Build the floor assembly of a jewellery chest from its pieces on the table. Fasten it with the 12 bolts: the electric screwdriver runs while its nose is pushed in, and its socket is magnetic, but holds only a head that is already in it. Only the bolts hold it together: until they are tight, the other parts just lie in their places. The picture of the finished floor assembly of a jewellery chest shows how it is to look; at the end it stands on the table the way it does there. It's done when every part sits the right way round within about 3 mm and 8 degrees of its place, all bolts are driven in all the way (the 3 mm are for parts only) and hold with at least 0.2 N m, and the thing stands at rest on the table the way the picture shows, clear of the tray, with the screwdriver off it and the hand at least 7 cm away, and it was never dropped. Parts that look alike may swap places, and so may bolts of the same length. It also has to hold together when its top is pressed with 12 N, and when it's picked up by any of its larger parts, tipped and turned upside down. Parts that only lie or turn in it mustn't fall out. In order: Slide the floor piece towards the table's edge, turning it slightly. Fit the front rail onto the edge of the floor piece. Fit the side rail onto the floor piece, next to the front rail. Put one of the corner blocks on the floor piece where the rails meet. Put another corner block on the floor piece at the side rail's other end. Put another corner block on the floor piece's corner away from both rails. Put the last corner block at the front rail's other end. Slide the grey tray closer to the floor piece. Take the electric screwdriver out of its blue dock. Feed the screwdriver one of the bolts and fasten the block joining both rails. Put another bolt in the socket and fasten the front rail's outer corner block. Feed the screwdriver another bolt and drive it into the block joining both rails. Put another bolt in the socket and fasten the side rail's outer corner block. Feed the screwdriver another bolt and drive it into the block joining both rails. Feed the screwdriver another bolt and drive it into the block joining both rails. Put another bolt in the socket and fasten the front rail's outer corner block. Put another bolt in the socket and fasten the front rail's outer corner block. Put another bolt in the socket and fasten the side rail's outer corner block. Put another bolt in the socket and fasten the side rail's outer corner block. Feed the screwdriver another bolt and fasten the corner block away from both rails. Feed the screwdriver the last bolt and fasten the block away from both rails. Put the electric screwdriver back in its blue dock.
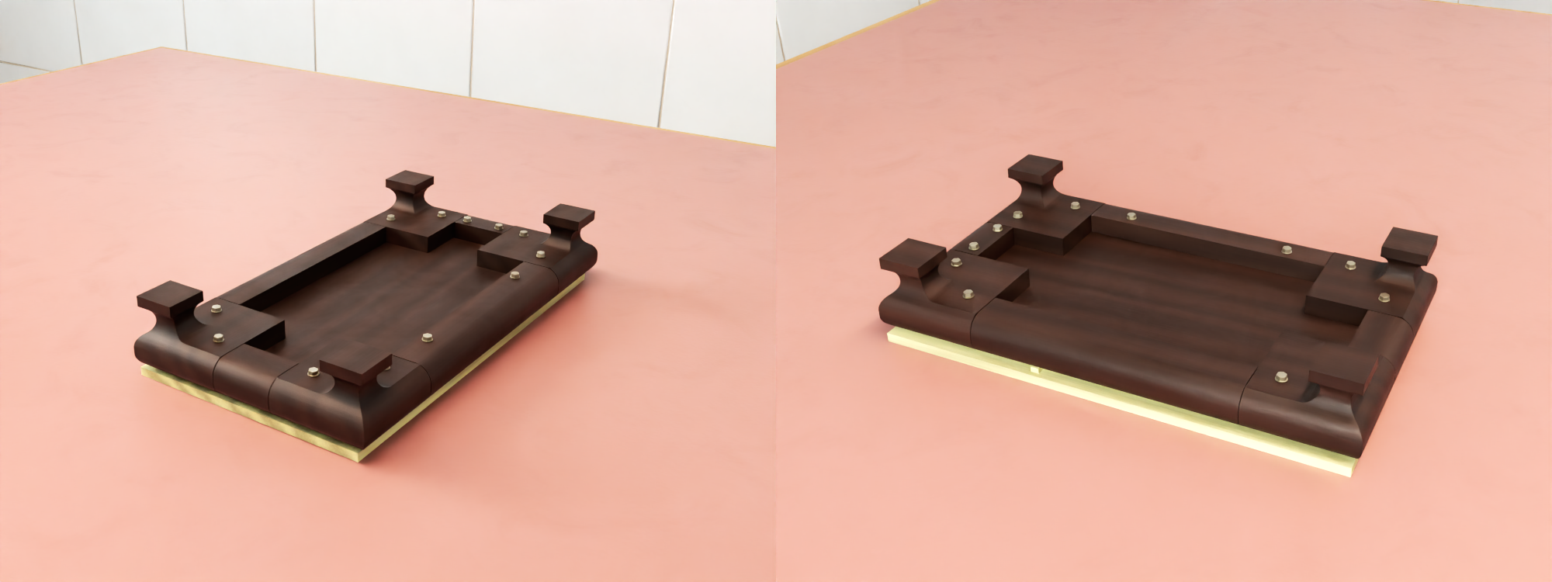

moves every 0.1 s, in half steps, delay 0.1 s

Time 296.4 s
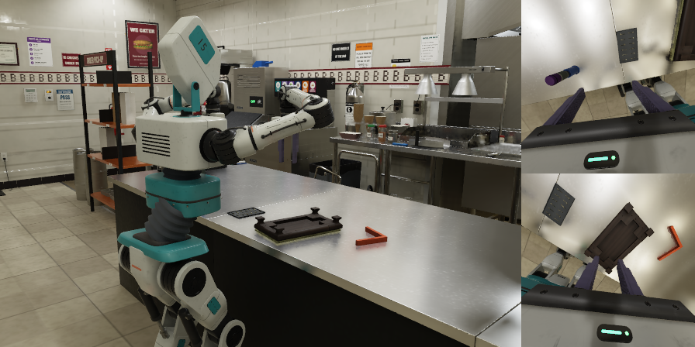C513 R530589681499600500592501460044e552536610 L447588746500600500559500420114e376542758

R491500518500496500500 L479500504500496500500 B500500555
R490500518502494499500 L479500501500494500500 B500500559
R490500515 L481500499 B500500564
R490500512500496500500 L484500499500496500500 B500500568
R490500513500496500500 L485500500500496500500 B500500572
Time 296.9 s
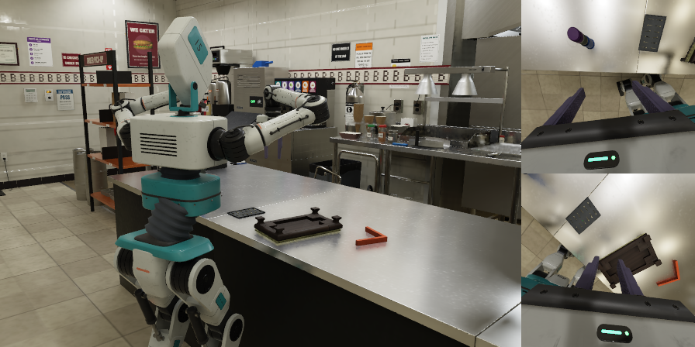C513 R514589706500600501599501485044e552535643 L418589748500600499578500438114e346543743

R489500510500496500500 L485500499500496500500 B500500575
R490498509 L487500498500496500500 B500500578
R491498506500498500500 L489500497 B500500580
R493500505502496500500e494492503 L491500495500498500500 B500500582
R494500503 L494498497 B500500583
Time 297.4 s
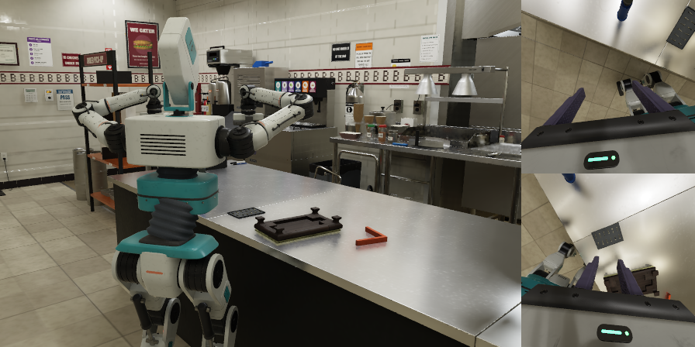C513 R487589731499600500599501517044e542534682 L382589739500600499594499466114e315545713

R496500502 L496498498 B500500583
R496500502500500500500 L498500498 B500500583
B500500583
R500500498 L500500500 B500500582
R502500498 B500500580
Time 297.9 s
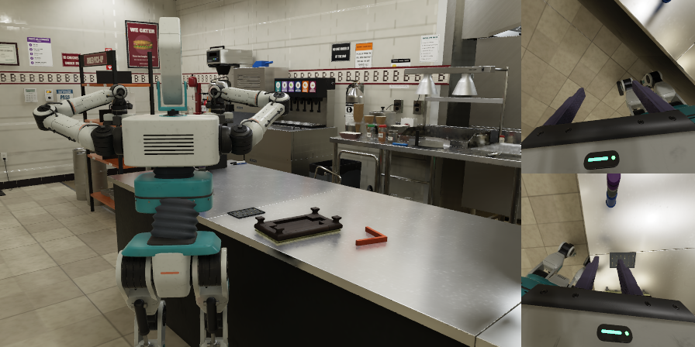C513 R452589745500600500587500548044e520533717 L351589719501600499600499498114e296545673

R504500499 L503500503 B500500578
R506500500500502500500 L504500506 B500500576
R509500499 L504500506500502500500 B500500573
R511500501500502500500 L505500507 B500500569
R512500500500502500500 L507500508499502502500 B500500565
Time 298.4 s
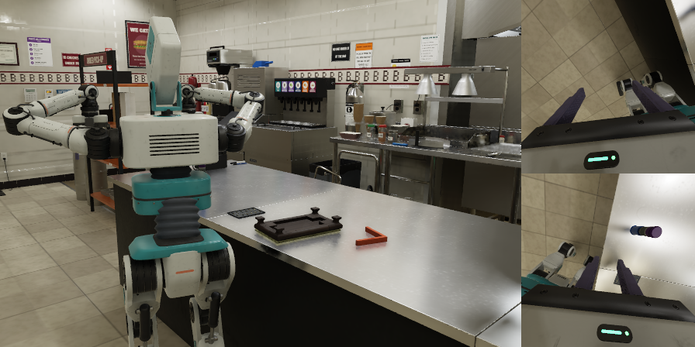C513 R420589748500600500570500571044e493534741 L330589694501600500596499527114e291544634

R513500501500504500500 L507500511499504502500 B500500561
R515500503500504500500 L505500513500504500500 B500500557
R516500502500504500500 L506500515500504500500 B500500551
R517500504500504500500 L507500516500504500500 B500500545
R519500506500506500500 L508500518500504500500 B500500540
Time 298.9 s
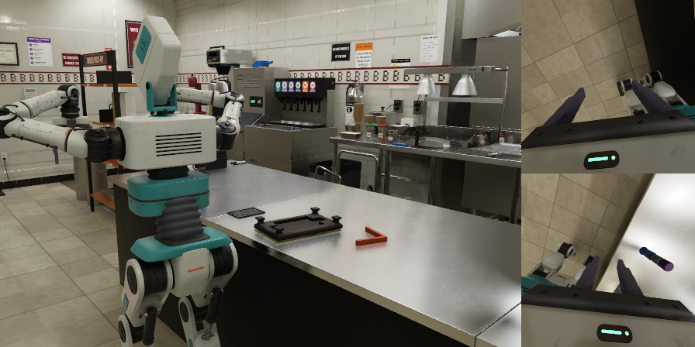C513 R398589745500600500555500584044e471534753 L320589674500600500589500545114e295544608

R520500505 L507500518500506500500 B500500534
R520500506500504500500 L507500518500506500500 B500500528
R520500506500506500500 L508498520500506500500 B500500521
R522500507500506500500 L507498523500506500500e502488520 B500500514
R522500507500506500500 L507500523500506500500 B500500508
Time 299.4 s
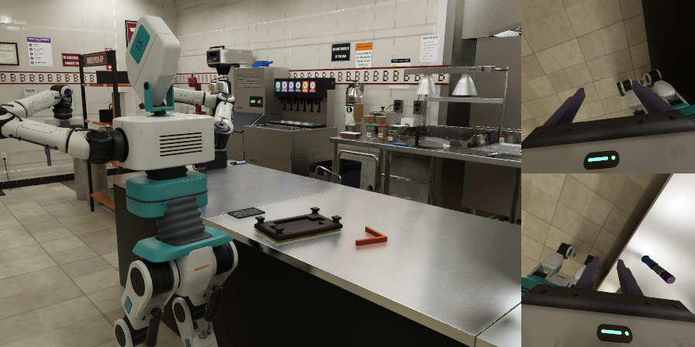C513 R390589743500600500548500587044e462535758 L318588666501600499586500551114e299543597

R522500507500506500500 L508500522500506500500
R519500505500506500500 L505502519500504500500
R514500504 L504500515500502500500
R508500504 L502500509500502500500
hold
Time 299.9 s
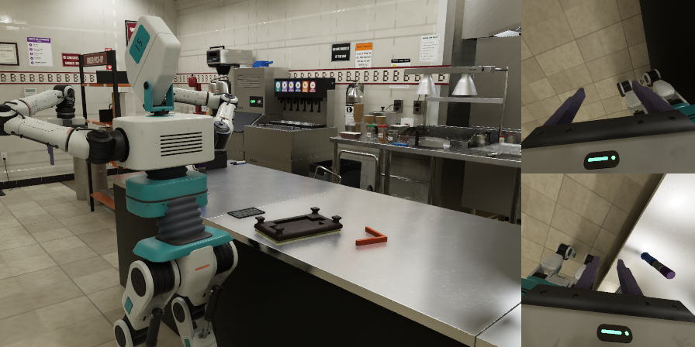C513 R394589744500600500552500586044e466536759 L319589670501600499587500549114e299541601

L500500500
hold
hold
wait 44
B505500500
B514500499
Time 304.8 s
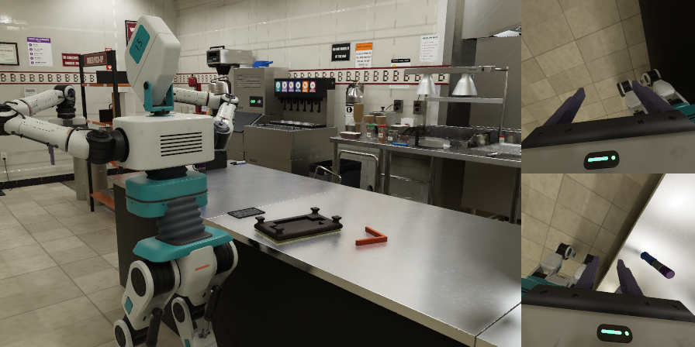C513 R394589744500600500552500586044e466536759 L319589671501600499587500548114e299541601

R500502503 L498502504 B524500498
R501502504 L498502507 B534500497
B543500496
R501500502500502500500 L500502503500502500500 B551500496
L498502504 B558500495
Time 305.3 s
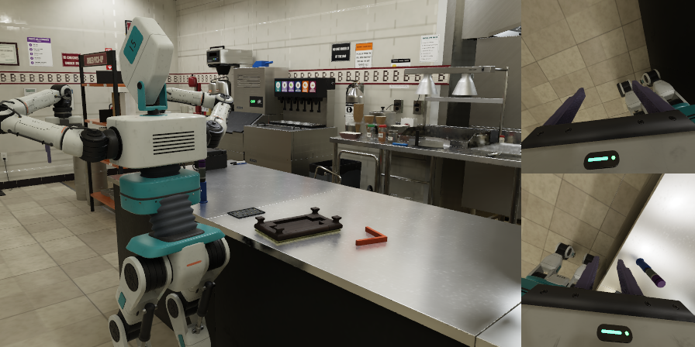C513 R386589755500600500552500585044e457536769 L309588683500600499588500548114e289541613

R501502502 B562499495
L500500503 B565499495
B566500495
B566500494
B564500494
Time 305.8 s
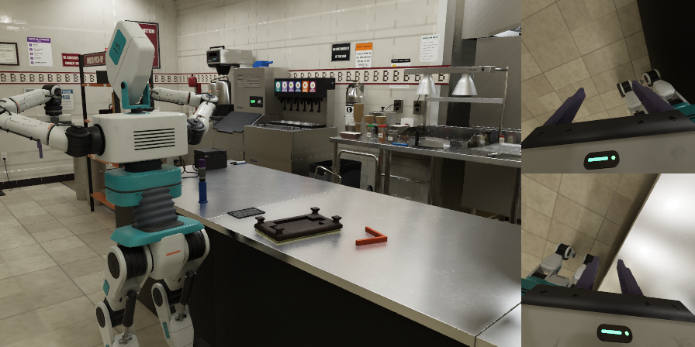C513 R365589781499600500555500584044e437537794 L287588710500600499589500545114e265540641

L501500501 B560500495
B555500496
L500500497 B549499496
R500498500 B541499496
R500498500 B531500497
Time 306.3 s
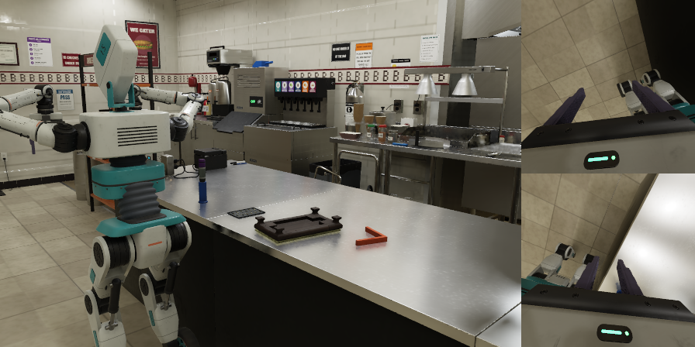C513 R345589805500600500556500583044e418537817 L266589736501600499590500544114e243541668

R499498496 L502498496 B521500498
R497498494500498500500 L499498493500498500500 B511500499
R497500497 L500498494
L502498496
hold
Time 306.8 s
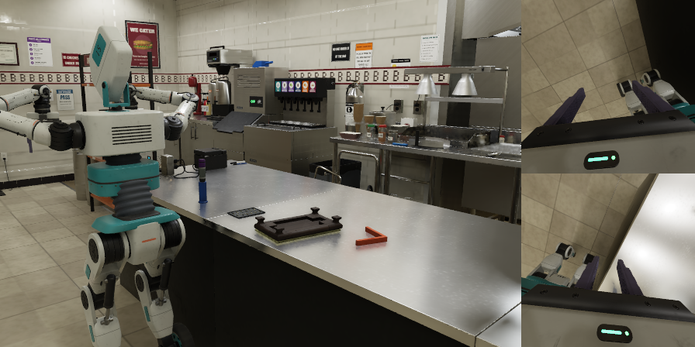C513 R338589813500600500556500583044e411536824 L259589744501600499590500544114e236541676

hold
hold
hold
hold
hold
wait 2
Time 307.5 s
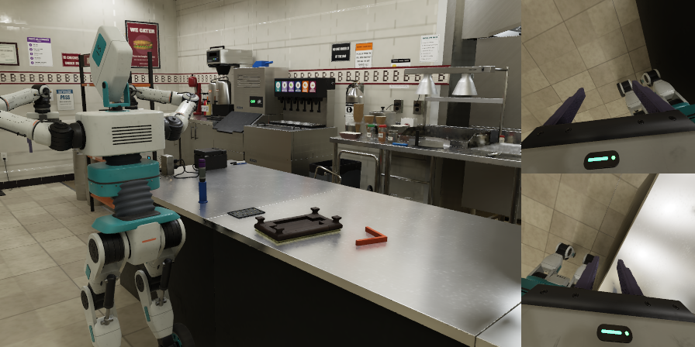C513 R339589813500600500556500583044e411536824 L259588744501600499590500544114e236541676

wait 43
B500500498
R504500502 L501500504 B500500493
R513500502500504500500 L505500511500504500500 B500500486
R520500503500506500500 L509500519500506500500 B500500479
R523500506500506500500 L510500521500506500500 B500500472
R523500506500506500500 L510500521500506500500 B500500466
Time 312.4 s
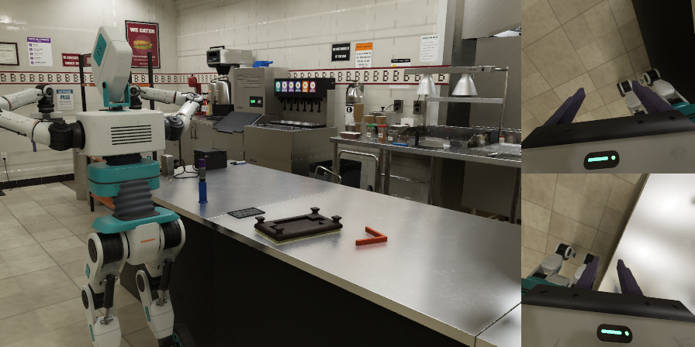C513 R345589814500600500561500579044e418537822 L262588750501600499593500538114e235540683

R523500502500506500500 L511500521500506500500 B500500460
R523500502 L511500521500504500500 B500500454
R522500502500504500500 L512500517500504500500 B500500448
R520500500500506500500 L512500517502506501500 B500500443
R518500498500506500500 L511500515502506501500 B500500439
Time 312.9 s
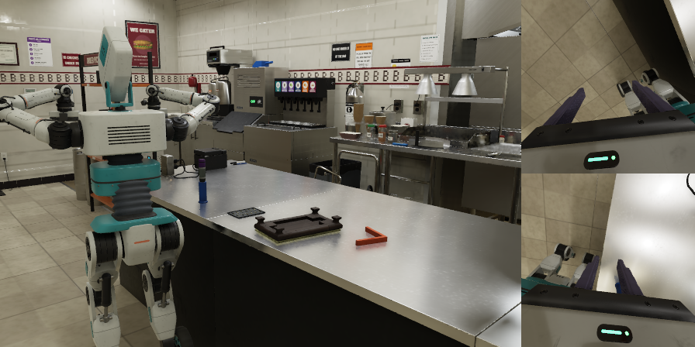C513 R370589816500600500576500564044e442539810 L275588771501600498598500518114e236539710

R518500497500504500500 L511500512500504500500 B500500435
R518500497500504500500 L512500511500504500500 B500500431
R515500497500504500500 L512500511500504500500 B500500427
R513500495498504499500 L512500508500504500500 B500500423
R512498496 L511500506 B500500421
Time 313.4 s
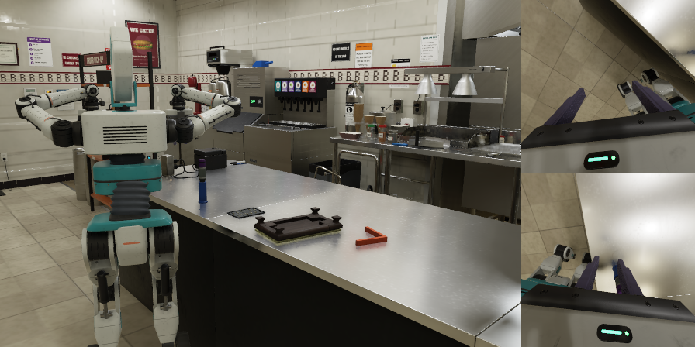C513 R403589809499600500592500539044e471540784 L299588795500600499599500488114e245539746

R509498497500502500500 L509500505502502501500 B500500419
R507500496 L507500504 B500500418
R505500497500502500500 L506500501500502500500 B500500417
R504500498 B500500417
R502500498 L502500500 B500500417
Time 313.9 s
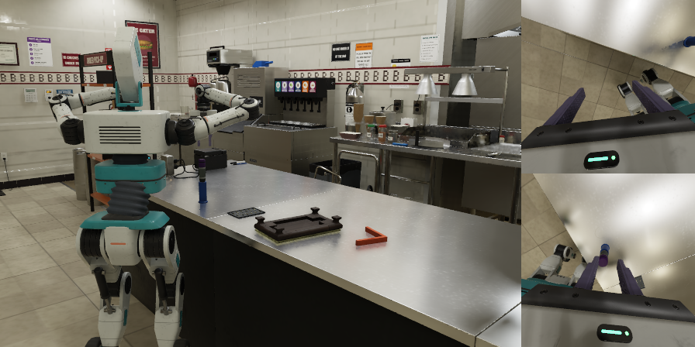C513 R436589790499600500600501506044e492541745 L333589811499600499590500456114e267539782

B500500418
L498498500 B500500419
R498500502 L496500501 B500500421
R497500505 L494500501 B500500423
R495500505499498498500 L494500500499498498500 B500500426
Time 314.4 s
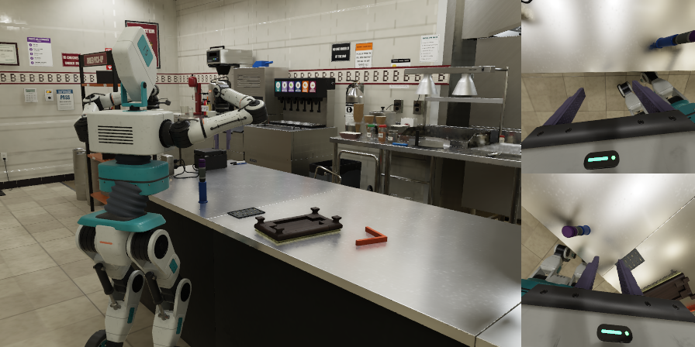C513 R459589764499600500597501475044e499541703 L368588815499600499571500430114e296539808

R494500508 L492500501 B500500430
R494500511500496500500 L487500501500496500500 B500500434
R494500511 L486500502 B500500438
R495500512500496500500 L486500503502496499500 B500500443
R495500515500496500500 L486500504502496499500 B500500448
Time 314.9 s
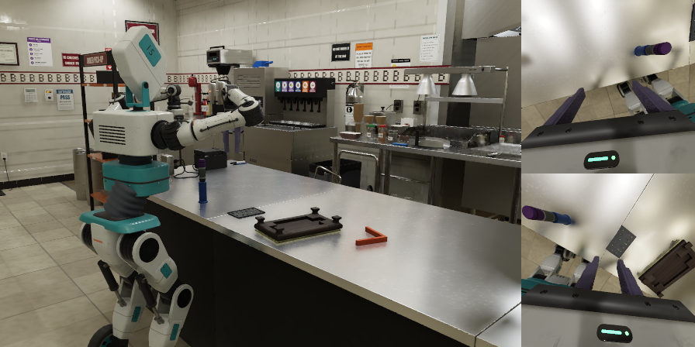C513 R471589739500600500588500452044e494540671 L395588811499600499552500415114e323539823

R495500518500496500500 L484500505500496500500 B500500453
R495500518500496500500 L483500507500496500500 B500500459
R495500519500496500500 L480500507500494500500 B500500465
R494498521500494500500 L481500508500494500500 B500500471
R495500522500494500500 L481500508500494500500 B500500478
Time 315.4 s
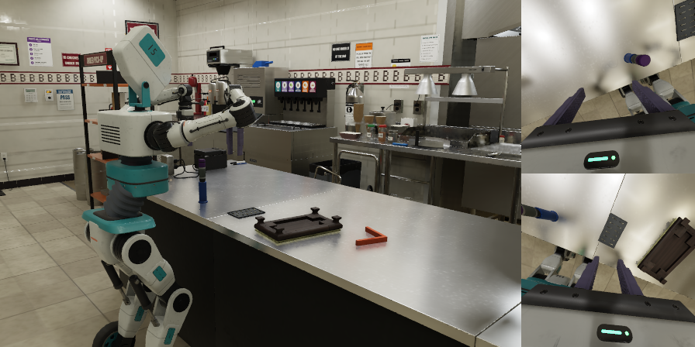C513 R475589725500600500581501441044e488539654 L409588806499600500541500409114e340540829

R496500522500494500500 L480500510500494500500 B500500485
R495500524500494500500 L477500510500494500500 B500500491
R495500524500494500500 L478500509500494500500 B502500497
R497500520500494500500e500488517 L480500508499496501500 B508500500
R498500516 L487500507499496501500 B513500500
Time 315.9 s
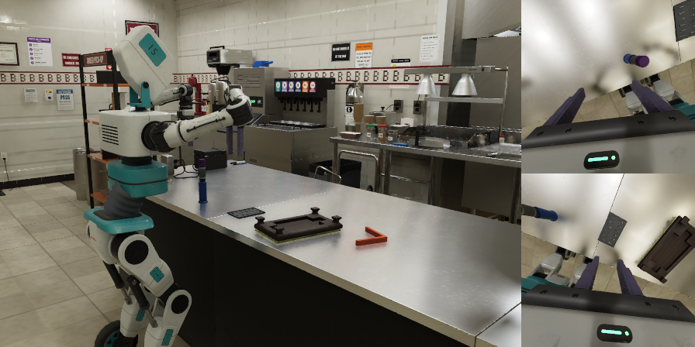C513 R475589726500600500581500442044e486538654 L408588807499600500542500409114e341541831

L494502505 B512500500
R498502504
hold
hold
L500500500
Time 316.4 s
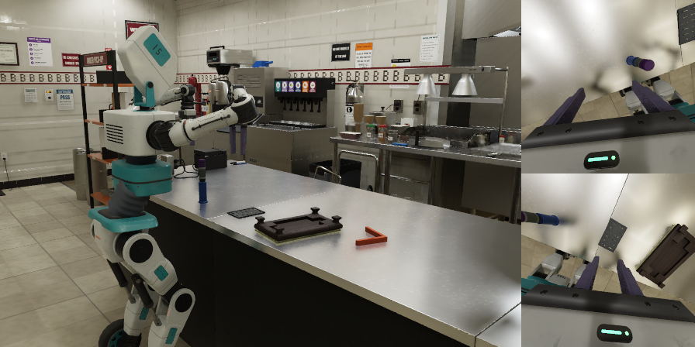C513 R478589731499600500582501443044e489536659 L409588810499600499543500410114e342541834

R503500500
hold
hold
hold
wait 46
R494500505500500500517 L496504504
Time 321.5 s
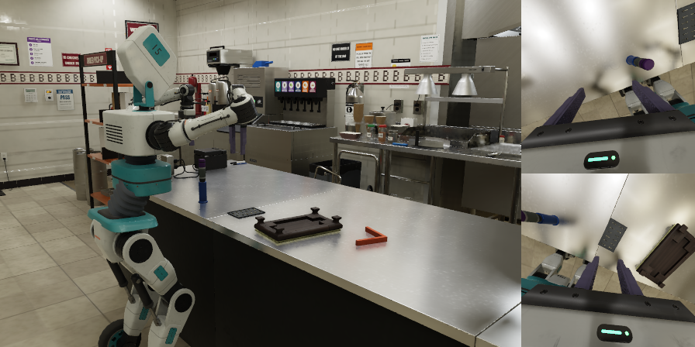C513 R478589731499600500582501443044e489536658 L409588810499600499543500410114e342541834

R485502517500498500500 L488516514
R474504530500494500500 L478530526
R462508544500492500500 L469540537
R450508555500492500500 L463550543
R443506562500490500500 L459556547
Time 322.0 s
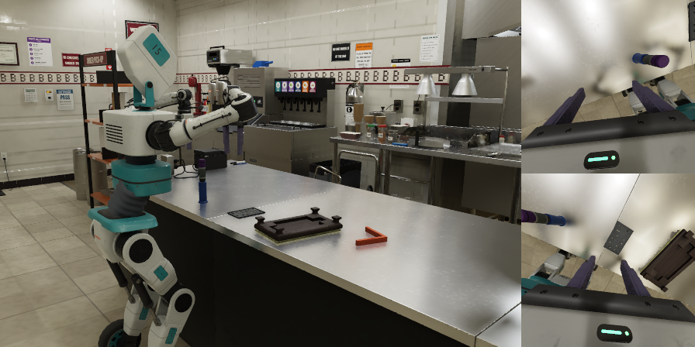C513 R471590738500600500585500447061e489535665 L404596817499600499543500410114e335545835

R442506566501490499500 L456560553
R443506565503490500500 L452560554
R444504566501490501500e478486573 L453558552
R442504566500488500500 L460552548
R442504566500488500500 L468546544
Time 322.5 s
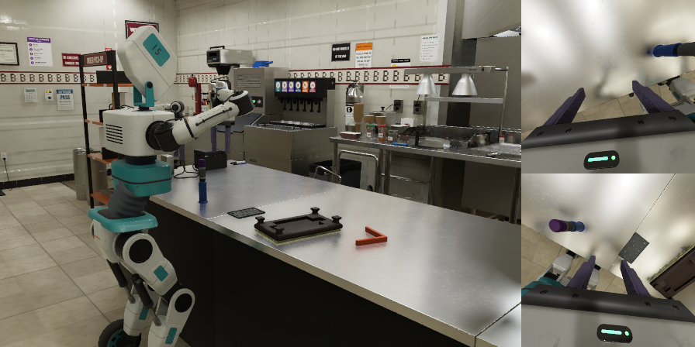C513 R455591756500600500589500455061e485532686 L392612831499600499543500410114e319555835

R441506569501490501500 L475536532
R443508568503490500500 L485522519
R442508566503490500500 L494508508
R444510564503490500500
R450512558501490499500
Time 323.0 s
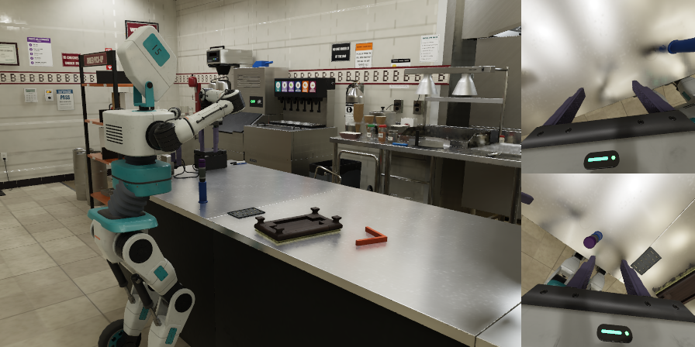C513 R439593775500600500593500464061e475531707 L387619837499600499543500410114e313558833

R459516547500492500500
R469524535501494501500 L500500500
R481528524
R491524511
R497518503
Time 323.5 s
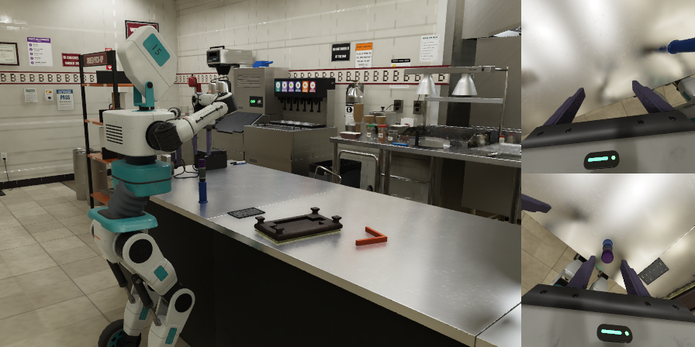C513 R430599785500600500595500470061e467534720 L387619837499600499543500410114e313558833

hold
hold
hold
hold
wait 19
R499506501
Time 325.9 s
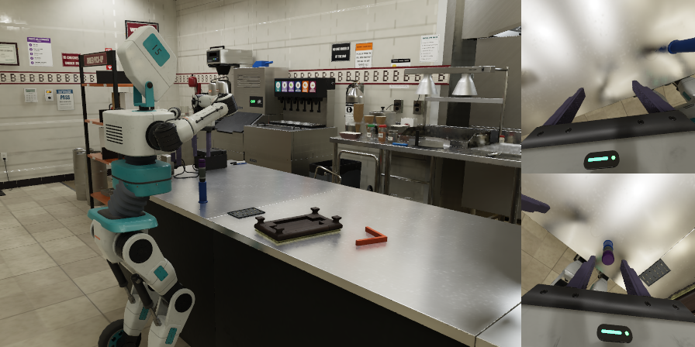C513 R430601785500600501595501470061e467535720 L387619837499600499543500410114e313558833

R499516501
R500530500
R500544500
R499556501
R499564501
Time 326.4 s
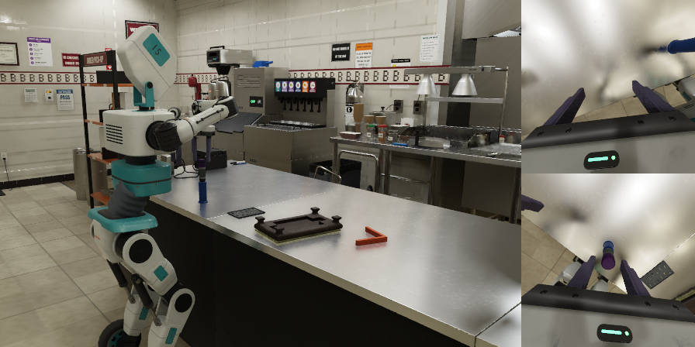C513 R430609785500600500595500470061e468538721 L387618837499600499543500410114e313558833

R501564501
R501560499
R500552497
R501540499
R500528500
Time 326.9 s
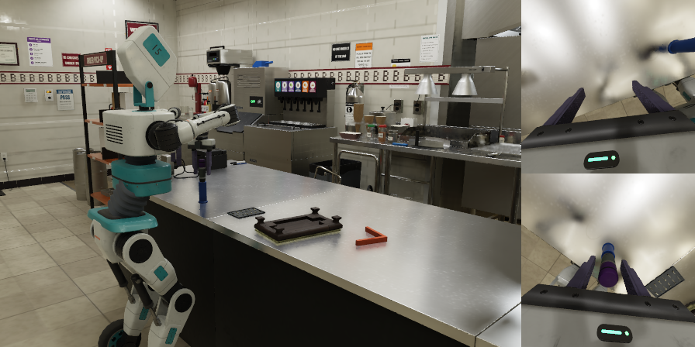C513 R430625785500600500595500470061e469546722 L387619837499600499543500410114e313558833

R500518500
R500508500
R500502500
hold
R500500500500500500460
R500500500500500500460
R500500500500500500460
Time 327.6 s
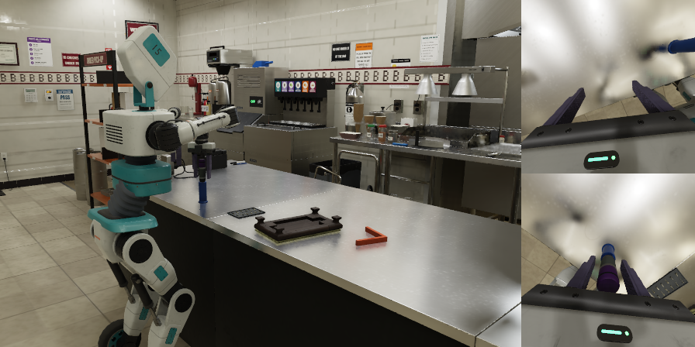C513 R430628785500600501595500470061e469548723 L387619837499600499543500410114e313558833

hold
R500500500500500500461
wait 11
R500498500
R500488500e497486500
R500474500
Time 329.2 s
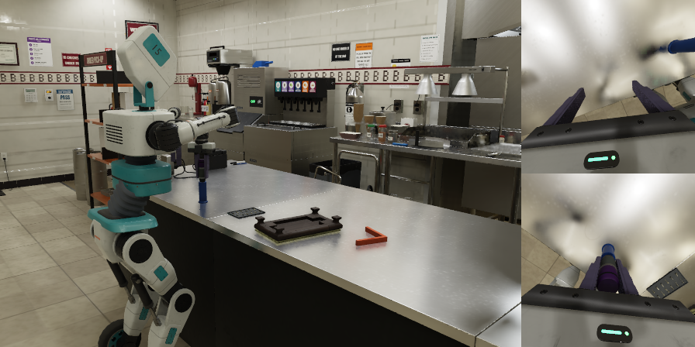C513 R430628785500600500595501470033e469548723 L387619837499600499543500410114e313558833

R500458500
R500446500
R500438500
R500434500
R500434500
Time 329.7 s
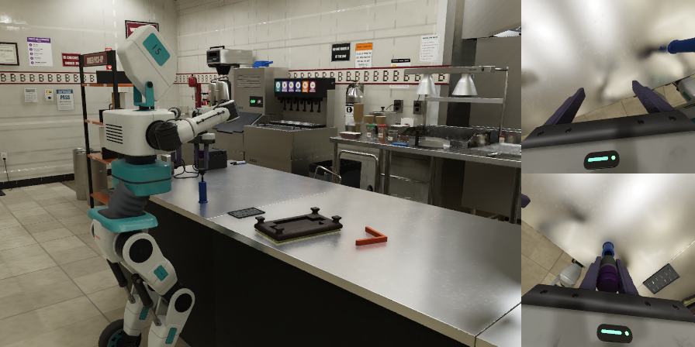C513 R430615785500600501595501470033e469541721 L387619837499600499543500410114e313558833

R500436500 L500496497
R500436500 L506490489
R500436497 L515482481
R506442492 L523468470
R513450485500498500500 L531456460
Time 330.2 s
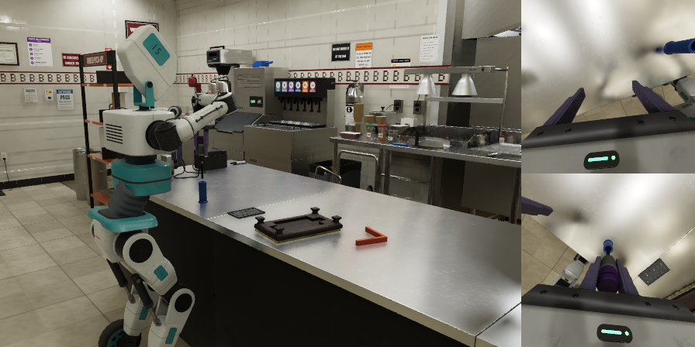C513 R430597785500600501595501470033e467533720 L389616834499600499543500410114e314557833

R526462470 L537444452e544470508
R538474456499496501500 L544438447
R551486443500496500500 L547436445
R558494437500496500500 L548440446
R561498434499494499500 L544444450
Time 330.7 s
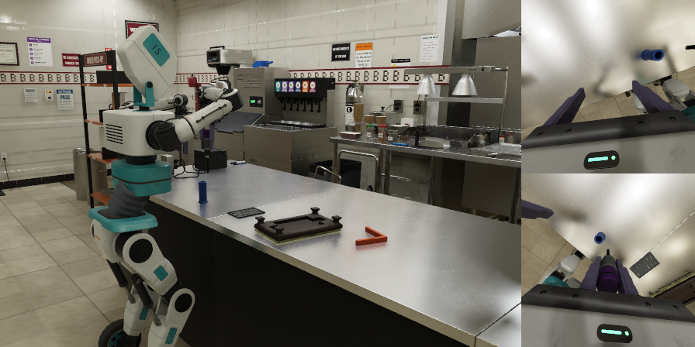C513 R440590774500600501596501473033e474530709 L400600820499600500543500410114e327550835

R561498431497494500500 L538450456
R560496430 L528462465
R560496430500496500500 L521472475
R560498430500494500500e528508419 L510486488
R560498430497494500500
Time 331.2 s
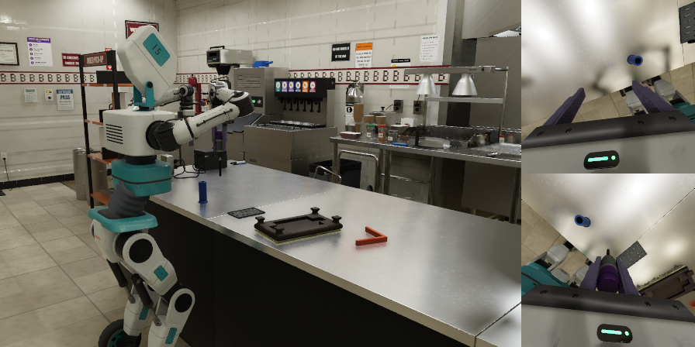C513 R457590754500600501597501477033e485533688 L409589810499600499543500410114e341542835

R559498431499496499500
R559498431499496499500 L500502500
R557494435500496500500
R553492442500496500500
R539494454499496499500
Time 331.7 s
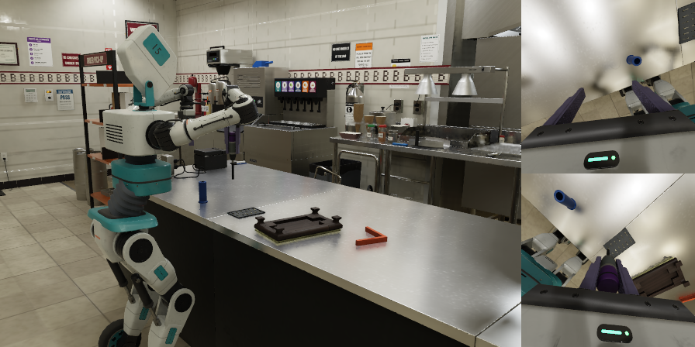C513 R473589736500600501598501482033e490537666 L409589810499600499543500410114e341542835

R526496470
R513498485
hold
hold
hold
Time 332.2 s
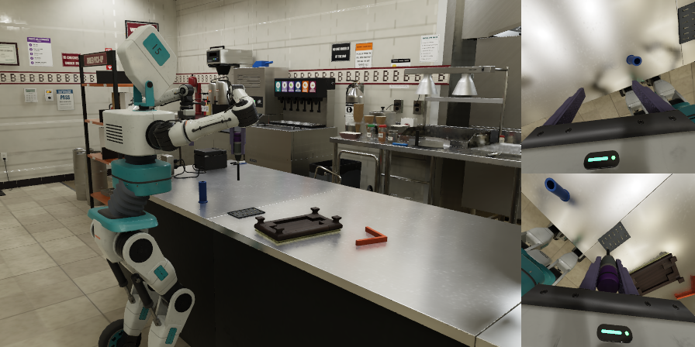C513 R478589730500600501599500483033e490540658 L409589810499600499543500410114e341542835

hold
E496500
E476500
E448500
E423500
E415500
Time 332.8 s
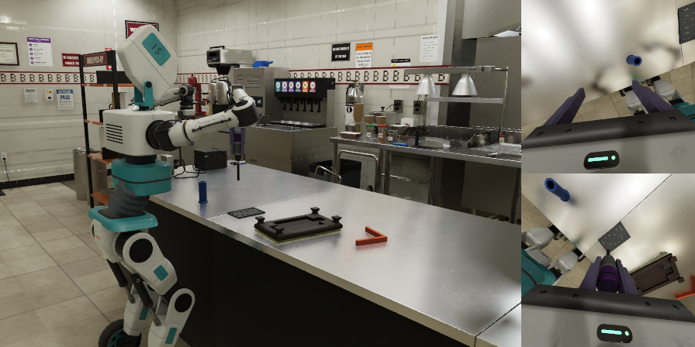C513 R478589730500600501599500483033e490540659 L409589810499600499543500410114e341542835

E431500
hold
hold
hold
hold
